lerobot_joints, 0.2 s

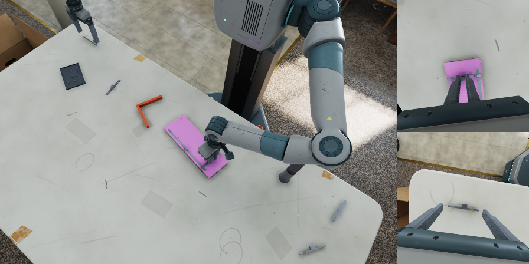R joints 66 94 -103 79 -81 54 162, 329 -783 41, 0 0 -100, -1 100 0, 122. L joints 74 38 -103 113 -111 75 -22, 502 166 36, 0 0 -100, 98 -21 0, 17. Torso joints 746. Base. Camera 888 349 1056, -39 -26 -88, -60 80 3
{"right_j1.pos": 66.4, "right_j2.pos": 93.7, "right_j3.pos": -102.9, "right_j4.pos": 79.4, "right_j5.pos": -80.7, "right_j6.pos": 54.5, "right_j7.pos": 162.3, "right_grip.pos": 96, "left_j1.pos": 74.0, "left_j2.pos": 38.2, "left_j3.pos": -102.8, "left_j4.pos": 113.4, "left_j5.pos": -111.4, "left_j6.pos": 74.6, "left_j7.pos": -22.4, "left_grip.pos": 13, "t1.pos": 746.3, "forward.pos": 0.0, "left.pos": 0.0, "turn_left.pos": 0.0}

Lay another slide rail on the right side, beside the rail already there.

{"right_j1.pos": 65.1, "right_j2.pos": 92.2, "right_j3.pos": -104.1, "right_j4.pos": 78.2, "right_j5.pos": -79.7, "right_j6.pos": 52.2, "right_j7.pos": 162.3, "right_grip.pos": 96, "left_j1.pos": 74.0, "left_j2.pos": 38.2, "left_j3.pos": -102.8, "left_j4.pos": 113.4, "left_j5.pos": -111.4, "left_j6.pos": 74.7, "left_j7.pos": -22.4, "left_grip.pos": 0, "t1.pos": 746.3, "forward.pos": 0.0, "left.pos": 0.0, "turn_left.pos": 0.0}
